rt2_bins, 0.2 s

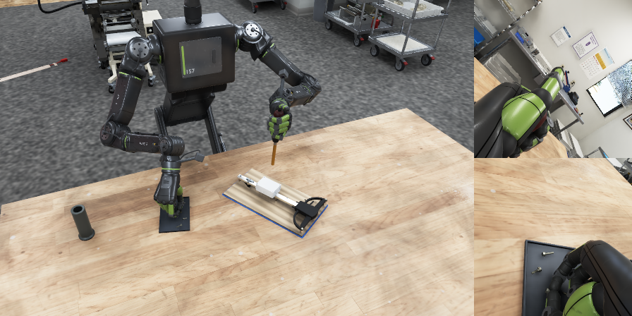R 543 -237 1, 13 16 -98, 77 -64 0, 0, tips 18 40 105, 20 53 107, 7 45 63, -10 43 56, -22 42 51. L 577 35 311, 34 -94 10, -94 -34 -4, 0, tips 66 -95 79, 21 -43 79, 5 -37 74, -11 -37 73, -29 -51 78. Base. Camera 1402 -387 907, -73 30 -62, 38 93 1

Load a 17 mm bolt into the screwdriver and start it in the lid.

0 128 128 132 128 128 128 255 128 128 128 128 127 128 128 128 128 128 128 128 128 128 128 128 128 128 128 128 128 255 128 128 128 128 128 128 128 128 128 128 128 128 128 128 128 128 128 128
